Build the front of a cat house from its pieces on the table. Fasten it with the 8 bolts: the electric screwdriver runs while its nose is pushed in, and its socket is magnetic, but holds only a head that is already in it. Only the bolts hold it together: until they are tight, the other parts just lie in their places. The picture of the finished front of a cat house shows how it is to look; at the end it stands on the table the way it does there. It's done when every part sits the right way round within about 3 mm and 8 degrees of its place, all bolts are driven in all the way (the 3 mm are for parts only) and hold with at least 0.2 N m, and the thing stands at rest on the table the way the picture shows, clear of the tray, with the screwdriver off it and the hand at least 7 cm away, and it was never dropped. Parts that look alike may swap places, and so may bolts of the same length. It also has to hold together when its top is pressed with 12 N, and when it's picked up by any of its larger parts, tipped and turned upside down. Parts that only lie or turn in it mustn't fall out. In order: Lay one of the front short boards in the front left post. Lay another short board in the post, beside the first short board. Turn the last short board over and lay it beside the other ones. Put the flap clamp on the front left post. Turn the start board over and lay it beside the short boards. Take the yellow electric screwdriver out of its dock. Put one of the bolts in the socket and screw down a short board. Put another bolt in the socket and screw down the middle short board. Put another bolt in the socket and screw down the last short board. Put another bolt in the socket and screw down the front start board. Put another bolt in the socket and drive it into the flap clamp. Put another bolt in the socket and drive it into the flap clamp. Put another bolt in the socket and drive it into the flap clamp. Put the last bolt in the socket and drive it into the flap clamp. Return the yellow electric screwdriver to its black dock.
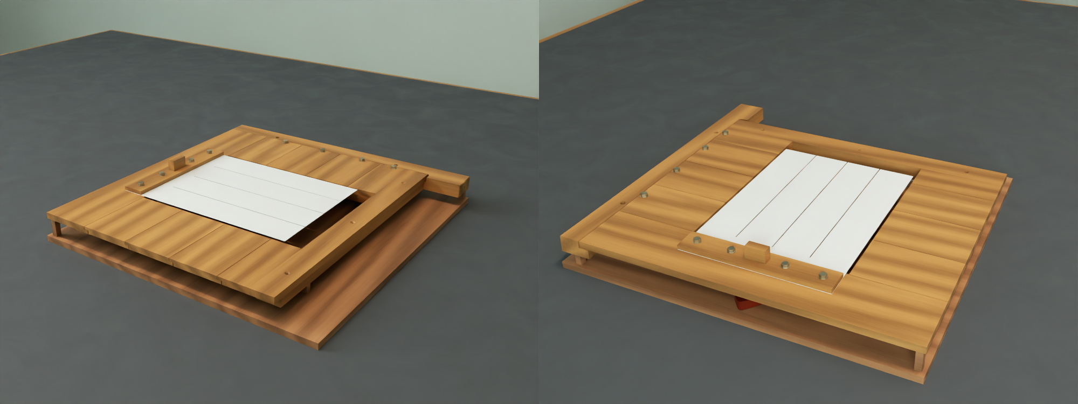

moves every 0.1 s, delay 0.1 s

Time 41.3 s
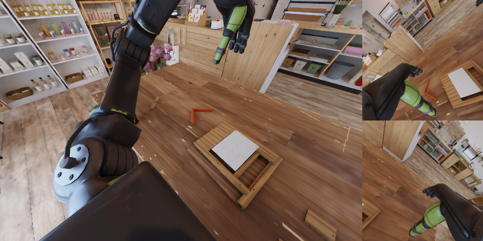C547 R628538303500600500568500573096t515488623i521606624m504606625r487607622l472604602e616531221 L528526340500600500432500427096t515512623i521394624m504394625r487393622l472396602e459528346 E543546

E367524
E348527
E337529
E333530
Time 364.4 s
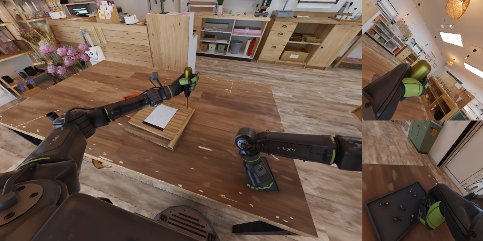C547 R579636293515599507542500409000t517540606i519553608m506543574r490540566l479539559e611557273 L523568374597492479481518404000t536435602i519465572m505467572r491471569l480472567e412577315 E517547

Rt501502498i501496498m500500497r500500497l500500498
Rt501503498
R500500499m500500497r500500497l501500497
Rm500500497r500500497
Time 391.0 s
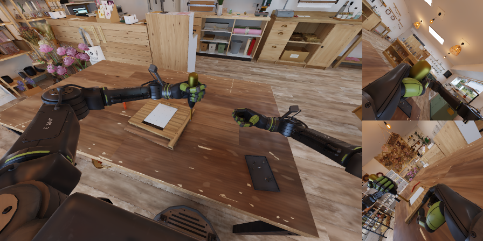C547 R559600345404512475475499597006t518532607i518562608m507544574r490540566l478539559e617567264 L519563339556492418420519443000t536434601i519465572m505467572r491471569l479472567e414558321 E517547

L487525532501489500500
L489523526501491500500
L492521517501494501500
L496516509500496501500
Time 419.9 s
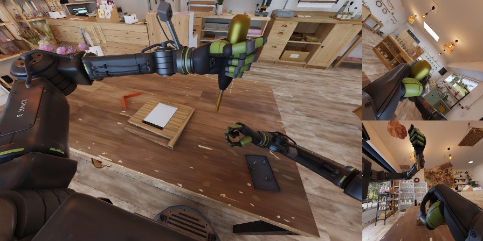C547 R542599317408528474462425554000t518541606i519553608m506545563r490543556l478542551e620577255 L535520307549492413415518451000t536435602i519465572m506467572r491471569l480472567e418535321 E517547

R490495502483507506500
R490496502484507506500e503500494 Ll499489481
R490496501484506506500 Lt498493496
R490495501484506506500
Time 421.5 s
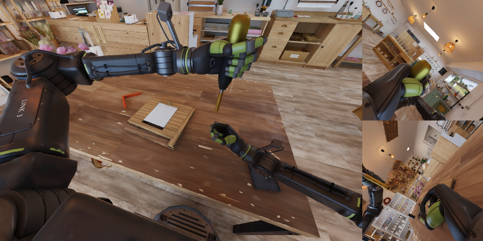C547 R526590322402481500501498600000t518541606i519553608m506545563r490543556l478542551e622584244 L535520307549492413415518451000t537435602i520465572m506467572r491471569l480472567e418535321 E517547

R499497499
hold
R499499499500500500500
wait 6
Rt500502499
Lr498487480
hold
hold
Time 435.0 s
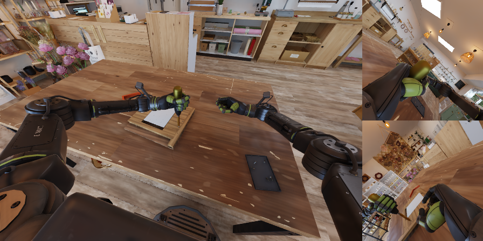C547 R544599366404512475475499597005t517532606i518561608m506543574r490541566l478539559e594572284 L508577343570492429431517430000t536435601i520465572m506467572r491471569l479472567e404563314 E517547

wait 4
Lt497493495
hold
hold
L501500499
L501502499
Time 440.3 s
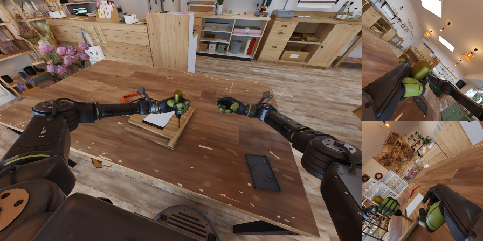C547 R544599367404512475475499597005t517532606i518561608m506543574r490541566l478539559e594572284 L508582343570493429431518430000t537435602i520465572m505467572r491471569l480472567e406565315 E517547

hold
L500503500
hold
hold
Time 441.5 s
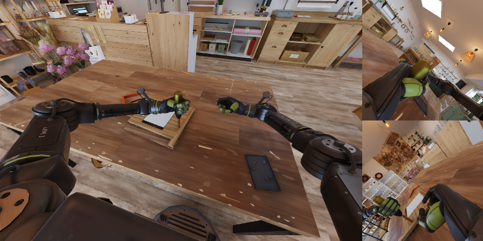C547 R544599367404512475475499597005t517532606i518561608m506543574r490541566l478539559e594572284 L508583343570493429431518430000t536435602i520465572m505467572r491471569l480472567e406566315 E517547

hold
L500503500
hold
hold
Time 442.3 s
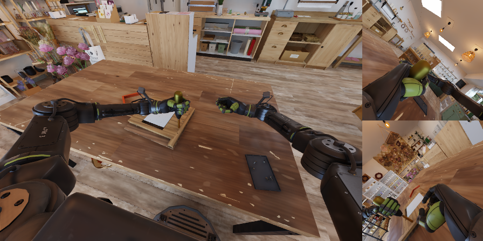C547 R544599367404512475475499597005t517532606i518561608m506543574r490541566l478539559e594572284 L508583343570493429431517430000t536435602i520465572m505467572r491471569l480472567e406566315 E517547

hold
hold
hold
hold
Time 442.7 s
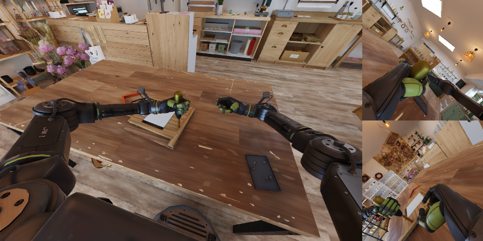C547 R544599367404512475475499597005t517532606i518561608m506543574r490541566l478539559e594572284 L508583343570493429431517430000t536435602i520465572m506467572r491471569l480472567e406566315 E517547

hold
hold
hold
Ll498489481
hold
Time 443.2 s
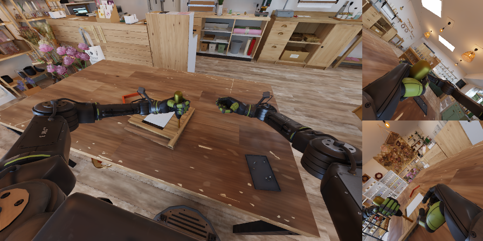C547 R544599367404512475475499597005t517532606i518561608m506543574r490541566l478539559e594572284 L508583343570493429431517430000t536435602i520465572m506467572r491471569l480472567e406566315 E517547

hold
hold
hold
Ll499489481
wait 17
L500501500500499500500
L500500500500497500500
L500498501500497500500
L500496500500497500500m499489482
L500494500t498493496
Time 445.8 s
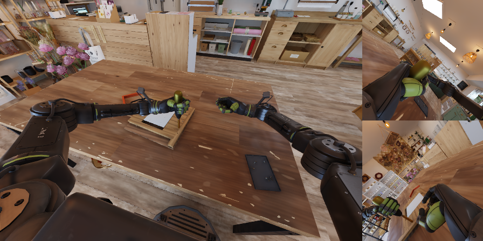C547 R544599367404512475475499597005t517532606i518561608m506543574r490541566l478539559e594572284 L509582344572493431433517428000t536435602i520465572m506467572r491471569l480472567e405565314 E517547

L500491500501499500500
L500490499
R500498498500500500500
hold
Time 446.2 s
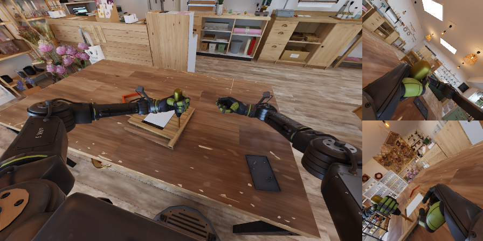C547 R544599366404512475475499597005t517532606i518561608m506543574r490541566l478539559e594572284 L509580344573492433434518427000t537435602i520465572m505467572r491471569l479472567e404565313 E517547

R500499498
hold
hold
Lt497493496e500508498
hold
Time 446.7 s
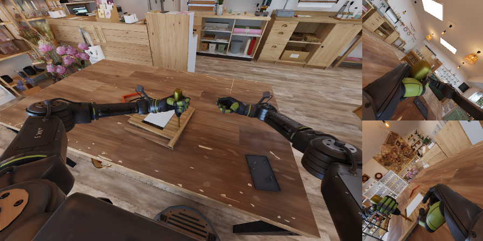C547 R544599366404512475475499597005t517532606i518561608m506543574r490541566l478539559e594572284 L509580344574493433434517427000t537435602i520465572m505467572r491471569l479472567e404565313 E517547

hold
L500497499m500489483
L501492499
L501485499
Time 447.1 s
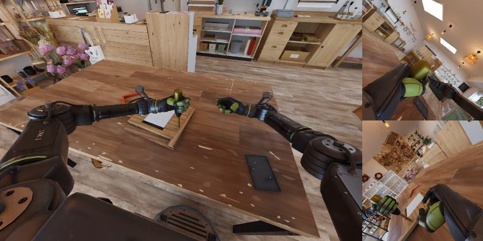C547 R544600366404512475475499597005t517532606i518561608m506543574r490541566l478539559e594572284 L509580344573493433434517427000t536435602i520465572m505467572r491471569l479472567e403567312 E517547

L501475498r499486481
Rt500504500i500496500 L500467498
R499498496501499499500t500502499i500497499r500500499 L500470499
R497498493503497497500t501505498i501495498m500500497r500500497l501501498 L500478499l498489480
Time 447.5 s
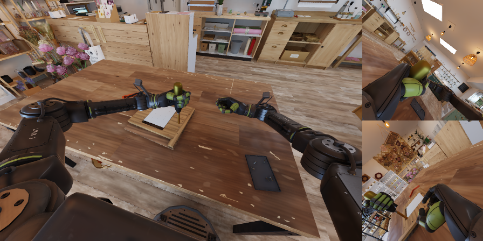C547 R544600366404512475475499597004t517533606i518561608m506543574r490541566l478539559e594572284 L509571344573493433434517427000t536435602i520465572m505467572r491471569l479472567e402563312 E517547

R494497489506494494500t501504498i501496498l501501497
R492496485509491493500m500500497r500500497 L501497498
R490496483511489491500m500500497r500500497l501500498 L501501498
R489497482511488490500t500502500i500498500m500500497r500500497l500500498
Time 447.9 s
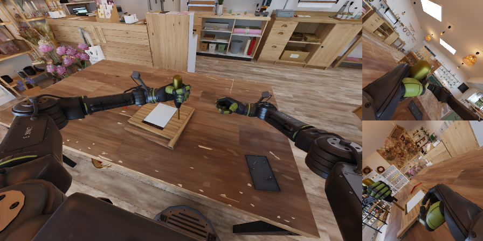C547 R542599362408522469467493594000t518538604i519555606m506543571r490541563l479540557e595570284 L508566344574493433434517427000t536435602i520465572m505467572r492471569l479472567e401561312 E517547

R489497481511488490500m500500497r500500497l500500498
R490498480511488491500t499498502i499503502m500500503r500500502l500500502 Ll499489480
R492500481512487492500i499503502
R494501481512486492500
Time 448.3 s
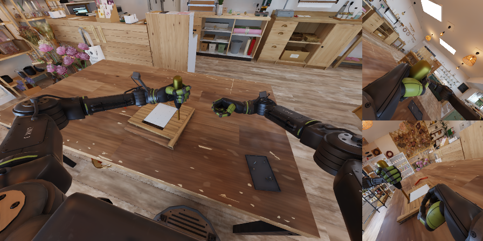C547 R538600355418540459449485585000t518539605i519554607m506543568r490540561l479540555e597565283 L508567344574493433434517427000t536435602i520465572m505467572r492471569l479472567e401561312 E517547

R495502482511487492500m500500502r500500502l500500502
R495502482511487493500m500500502r500500502
R496502481511487493500m500500502r500500502l500500502
R497502481511486493500m500501502
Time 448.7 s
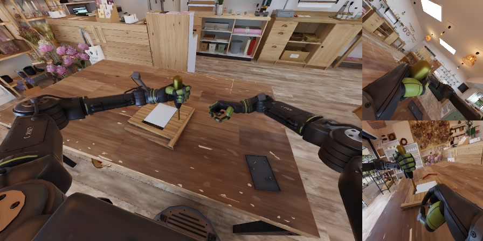C547 R536602347433556452432478570000t517537606i518557608m507543572r490541564l479540558e598561284 L508567344573493433434517427000t536435602i520465572m505467572r492471569l479472567e401561312 E517547

R500503482511486493500
R500505482511486494500
R501504482511485495500 Lm500489482r498487481
R502504482511485495500
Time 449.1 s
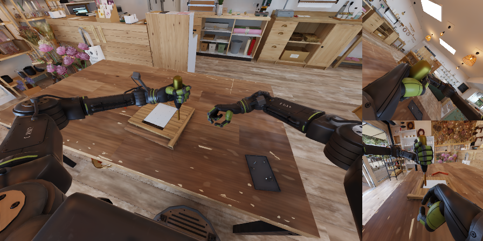C547 R536604339449571450417476550000t517537606i518557608m507544574r490541566l479540559e598558284 L509567344573493433434517427000t536435602i520465572m505467572r492471569l479472567e401561312 E517547

R502504483511485495500
R503504483510485495500
R504504483510484495500
R506504484510484496500
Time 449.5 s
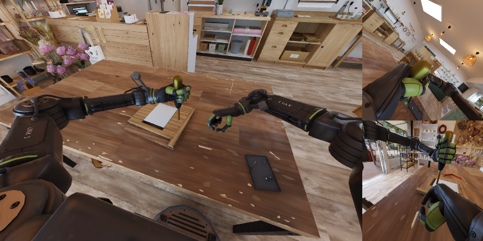C547 R537607332466581453406476526000t517537606i518557608m507544574r490541566l479540559e599555284 L508567344573493433434517427000t536435602i520465572m505467572r491471569l479472567e401561312 E517547

R507504485509484496500
R507504485509484496500
R507504485509484496500
R508504486509483497500 Ll499488481
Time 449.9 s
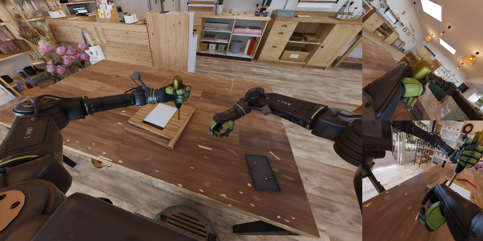C547 R540610327482589459402480500000t517537606i518557608m507544574r490541566l479540559e600553283 L508567344573493433434517427000t536435602i520465572m505467572r491471569l479472567e401561312 E517547

R509503487508483497500 Lm500489483
R509504487508483497500
R509504487508483498500
R510504488507483498500
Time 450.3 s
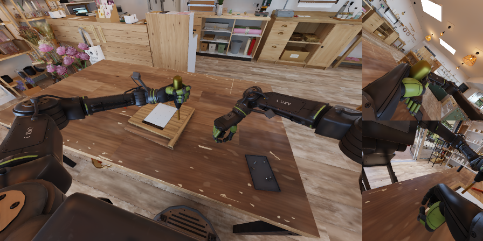C547 R544612322496595468404487474000t517537606i518557608m507544574r490541566l479540559e600550283 L509567344573493433434517427000t536435602i520465572m506467572r491471569l480472567e401561312 E517547

R510503489506483498500
R511503489506483498500e499493501
R511503489506482498500
R511503490506482499500 Ll499489481
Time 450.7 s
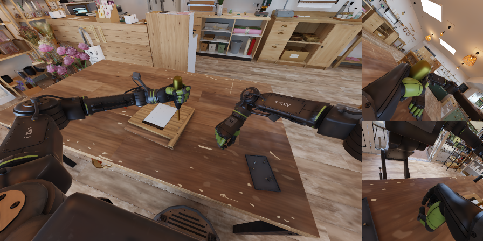C547 R549615317505597478414493449000t517537606i518557608m507544574r490541566l479540559e601549282 L509568344573493433434517427000t536435602i520465572m506467572r491471569l480472567e401562312 E517547

R511504489505482499500
R511502490505482499500
R512502491505481498500
R512502492504481499500
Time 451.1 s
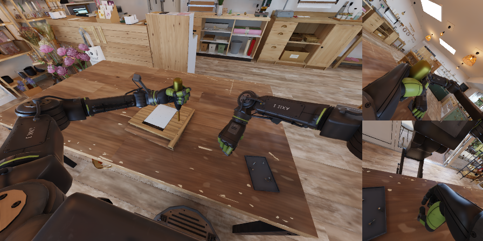C547 R554618314512599488431500428000t517537606i518557608m507544574r490541566l479540559e601548282 L509568344573493433434517427000t536435602i520465572m506467572r491471569l480472567e401562312 E517547

R512502492504482499500
R512502492503482499500
R512502492503481499500
R512502493502481499500
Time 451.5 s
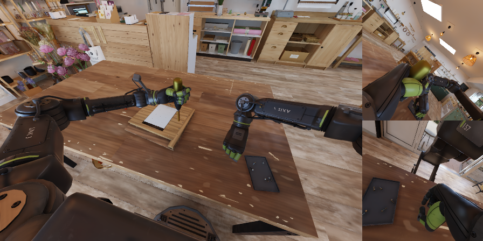C547 R559619312515599498454505411000t517537606i518557608m507544574r490541566l479540559e602546281 L509568344573493433434517427000t536435602i520465572m506467572r491471569l480472567e401562312 E517547

R512502494502481499500
R512501494502481499500 Ll498489481
R512501494501481499500
R512501494501481499500
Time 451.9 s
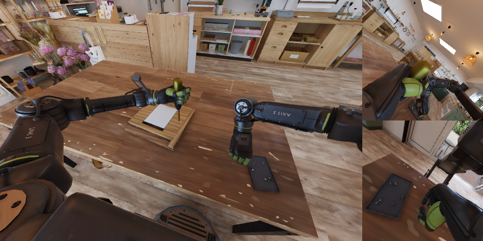C547 R564621310516599506481509402000t517537606i518557608m507544574r490541566l479540559e603545280 L509568344573493433434517427000t536435602i520465572m506467572r491471569l479472567e401562312 E517547

R511502495500482499500
R511501495499482499500
R510501495499481499500 Ll499489481
R510501495499481498500e498495499
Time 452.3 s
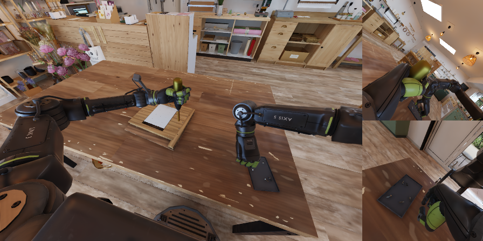C547 R569621308515598510509509401000t517537606i518557608m507544574r490541566l479540559e604544280 L509568344573493433434517427000t536435602i520465572m506467572r491471569l479472567e401562312 E517547

R510502495499482498500 Le500502501
R510502495499482499500
R511501497498481499500 L501495499501500500500r499486481
R510505496497481498500 L501499499
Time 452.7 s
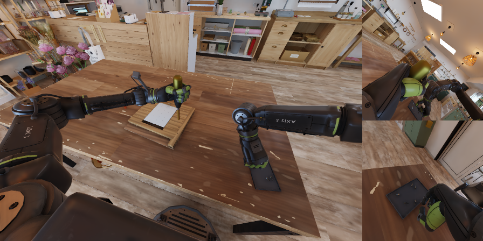C547 R573620307513598513536507407000t517537606i518557608m507544574r490541566l479540559e604540279 L509566344573493433434518427000t536435602i520465572m506467572r491471569l479472567e401560312 E517547

R509506497497482498500
R508506496497483498500
R507508497498486498500
R506510497498490499500
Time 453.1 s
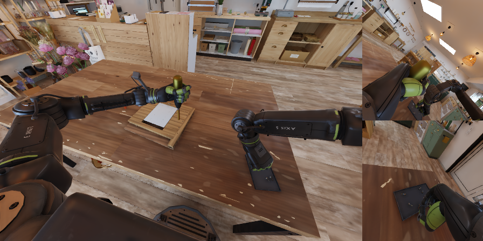C547 R577623306513598512560502420000t517537606i518557608m507544574r490541566l479540559e604541279 L509566344573492433434517427000t536435602i520465572m506467572r492471569l479472567e401561312 E517547

R504510498499494499500
R502507498
R500504499
hold
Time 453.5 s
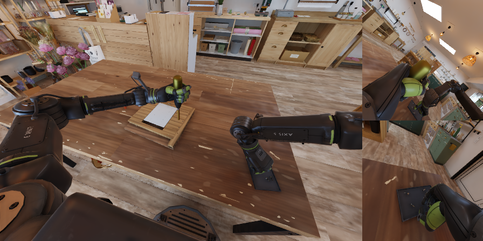C547 R579627305513598511568499427000t517537606i518557608m507544574r490541566l479540559e604543279 L508566344573492433434517427000t536435602i520465572m506467572r492471569l479472567e401561312 E517547

R500499499
Ll499488481
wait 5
Lr498487481
hold
Ll499489481
hold
hold
hold
hold
R501500499 Ll498489481
R505504502500501500500
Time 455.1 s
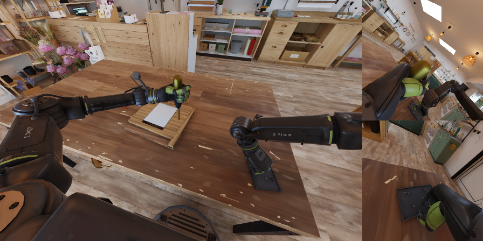C547 R579627305513598511568500427000t517537606i518557608m507544574r490541566l479540559e604543280 L509566344573492433434517427000t536435602i520465572m506467572r491471569l480472567e401561312 E517547

R508508505500502501500
R508510505500502501500 Lm499489483
R507509504500502500500
R504507502
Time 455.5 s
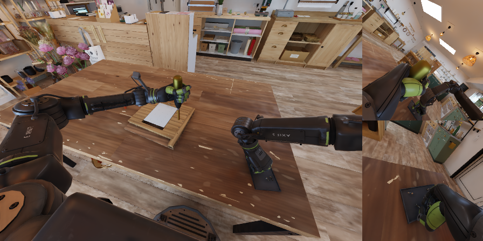C547 R581631307513599511566500425000t517537606i518557608m507544574r490541566l479540559e604545279 L509566344573492433434517427000t536435602i520465572m505467572r491471569l479472567e401561312 E517547

R501504500 Ll499488481
R500502499501500500500
hold
Lm500489483
